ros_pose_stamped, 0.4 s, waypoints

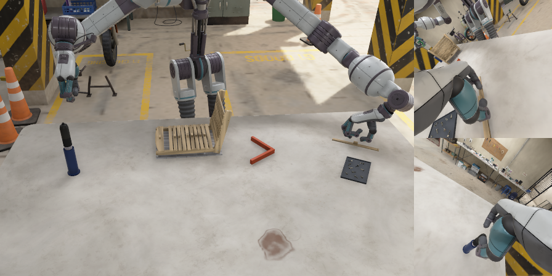R 341 -682 298, 5 0 -100, 91 -41 4, 14, tips 24 34 133, 26 83 135, 9 54 93. L 687 400 17, 3 -13 -99, 73 68 -7, 17, tips 24 -32 133, 26 -84 135, 9 -55 93. Base. Camera 1711 -815 966, -75 37 -54, 44 90 0
right_pose: {position: {x: 0.3411, y: -0.6817, z: 0.2985}, orientation: {x: 0.840, y: 0.541, z: 0.018, w: 0.015}}
right_gripper: {position: 0.0144}
right_thumb: {thumb_x: 0.0242, thumb_y: 0.0337, thumb_z: 0.1331}
right_index: {index_x: 0.0256, index_y: 0.0826, index_z: 0.1350}
right_middle: {middle_x: 0.0085, middle_y: 0.0544, middle_z: 0.0927}
left_pose: {position: {x: 0.6871, y: 0.3997, z: 0.0167}, orientation: {x: 0.393, y: 0.917, z: -0.054, w: 0.040}}
left_gripper: {position: 0.0167}
left_thumb: {thumb_x: 0.0239, thumb_y: -0.0322, thumb_z: 0.1330}
left_index: {index_x: 0.0255, index_y: -0.0841, index_z: 0.1348}
left_middle: {middle_x: 0.0088, middle_y: -0.0546, middle_z: 0.0926}
base: {forward: 0.0000, left: 0.0000, turn_left: 0.000}

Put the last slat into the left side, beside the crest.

right_pose: {position: {x: 0.3415, y: -0.6821, z: 0.2982}, orientation: {x: 0.840, y: 0.541, z: 0.019, w: 0.014}}
right_gripper: {position: 0.0146}
right_thumb: {thumb_x: 0.0241, thumb_y: 0.0333, thumb_z: 0.1332}
right_index: {index_x: 0.0251, index_y: 0.0832, index_z: 0.1357}
right_middle: {middle_x: 0.0085, middle_y: 0.0540, middle_z: 0.0923}
left_pose: {position: {x: 0.6979, y: 0.3888, z: 0.0122}, orientation: {x: 0.395, y: 0.916, z: -0.053, w: 0.039}}
left_gripper: {position: 0.0124}
left_thumb: {thumb_x: 0.0235, thumb_y: -0.0339, thumb_z: 0.1332}
left_index: {index_x: 0.0253, index_y: -0.0823, index_z: 0.1350}
left_middle: {middle_x: 0.0088, middle_y: -0.0548, middle_z: 0.0925}
base: {forward: -0.0002, left: -0.0002, turn_left: 0.000}
